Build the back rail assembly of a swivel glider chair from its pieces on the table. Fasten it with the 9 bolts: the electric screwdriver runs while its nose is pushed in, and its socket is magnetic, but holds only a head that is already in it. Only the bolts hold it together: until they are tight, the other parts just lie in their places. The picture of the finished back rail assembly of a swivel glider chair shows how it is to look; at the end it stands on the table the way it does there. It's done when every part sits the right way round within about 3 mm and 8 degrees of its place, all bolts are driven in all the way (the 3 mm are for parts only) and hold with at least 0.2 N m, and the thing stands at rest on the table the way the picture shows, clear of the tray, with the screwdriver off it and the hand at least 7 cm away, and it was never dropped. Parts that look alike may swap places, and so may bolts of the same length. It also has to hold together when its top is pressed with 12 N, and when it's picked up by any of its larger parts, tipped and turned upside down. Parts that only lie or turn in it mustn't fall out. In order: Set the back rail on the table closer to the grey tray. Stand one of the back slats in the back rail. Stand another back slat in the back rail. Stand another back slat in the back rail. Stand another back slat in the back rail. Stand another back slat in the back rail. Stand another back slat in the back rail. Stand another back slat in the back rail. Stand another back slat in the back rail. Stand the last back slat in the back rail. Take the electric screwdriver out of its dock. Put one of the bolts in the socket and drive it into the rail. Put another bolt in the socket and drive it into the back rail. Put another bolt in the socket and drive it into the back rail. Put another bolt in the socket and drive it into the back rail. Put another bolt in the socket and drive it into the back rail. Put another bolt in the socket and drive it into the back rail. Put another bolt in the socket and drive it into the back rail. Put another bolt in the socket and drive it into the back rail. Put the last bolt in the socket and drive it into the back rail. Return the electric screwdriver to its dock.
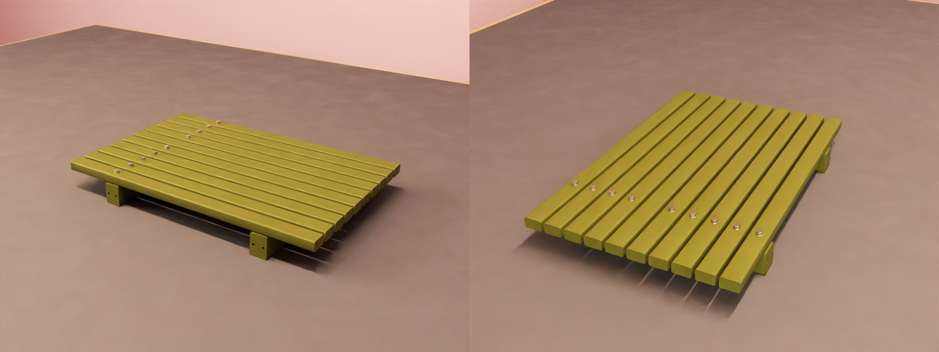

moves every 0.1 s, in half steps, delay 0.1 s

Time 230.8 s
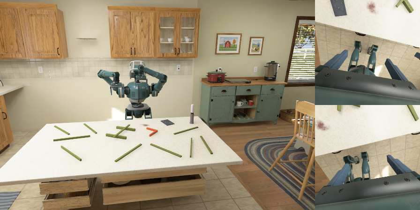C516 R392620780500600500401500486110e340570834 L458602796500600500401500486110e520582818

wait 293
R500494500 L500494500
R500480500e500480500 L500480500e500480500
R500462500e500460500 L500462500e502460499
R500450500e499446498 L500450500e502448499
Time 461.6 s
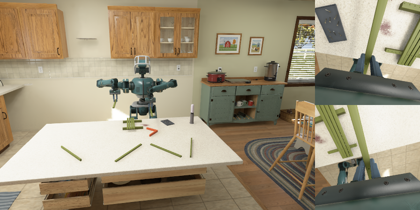C516 R390635761499600500401499489017e339595814 L479660765501600501400501491017e541594799

L400536478
L400536480498502501500
L405538480
L408542481
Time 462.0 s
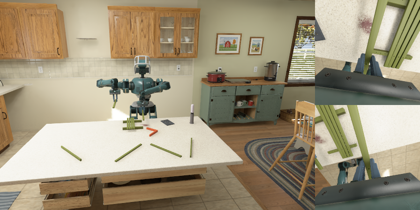C516 R390635761499600500401499489017e339595814 L458668760501600501400501491017e520600793

L433550482
L462556489
L487550495
L497536499
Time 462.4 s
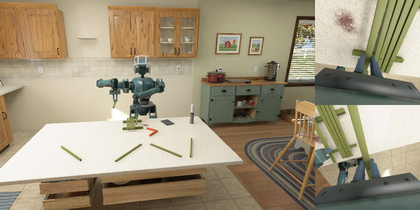C516 R390635761499600500401499489017e339595814 L445679757501600500400501491017e509608793

L502520499
hold
hold
hold
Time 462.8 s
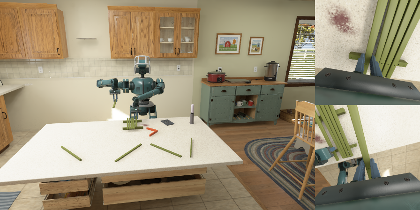C516 R390635761499600500401499489017e339595814 L445683757500600500400500491017e509610793

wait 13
L498508501503500501500
L496516502
L496516502
L500510500500502500500
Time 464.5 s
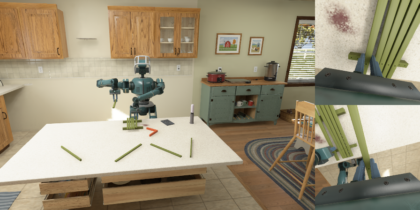C516 R390635761499600500401499489017e339595814 L445685758500600501400500491017e508611793

L500508500
L499508498
L499506498
L500504500498500501500
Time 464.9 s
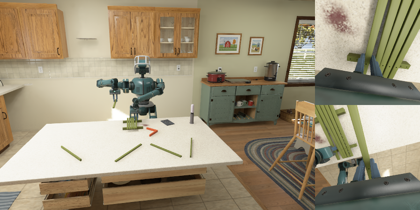C516 R390635761499600500401499489017e339595814 L445687757500600502400500492017e508612793

hold
L500502500
hold
hold
hold
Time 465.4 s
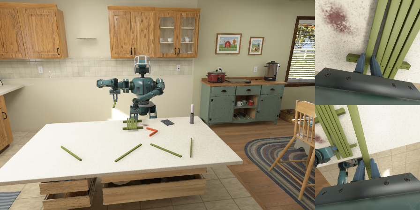C516 R390634762499600500401499489017e339595814 L445687757500600501400500492017e508612793

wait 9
L500500500500500500514
L500500500500500500506
hold
L498498501499496507500
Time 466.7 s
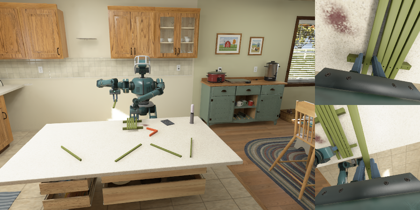C516 R391634761499600500401499489017e339595814 L445687757500600500400500492023e508612793

L503496501499490516500
L505492502497490528500
L503492503496494535500e573502502
L501494502496498535500
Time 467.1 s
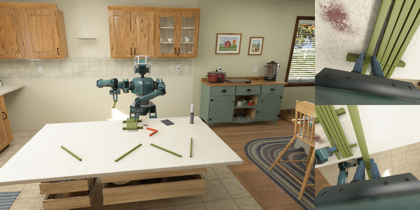C516 R390634761499600500401499489017e339595814 L446686758482598498403482487023e520613793

L500494500495500533500
L496498502497500523500
L494502501
L487502500
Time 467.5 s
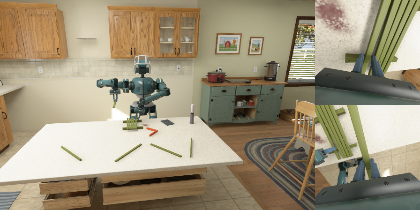C516 R391635761499600500401499489017e339595814 L445685758466594496407466487023e528615794

L486500498
L488500499
L492502497
L493502499
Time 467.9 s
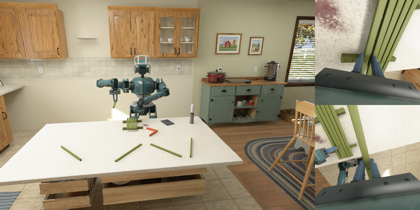C516 R390635761499600500401499489017e339595814 L443686757467594496407466487023e526616793

L495500498
hold
hold
L500500500
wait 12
R502502499 L500496500
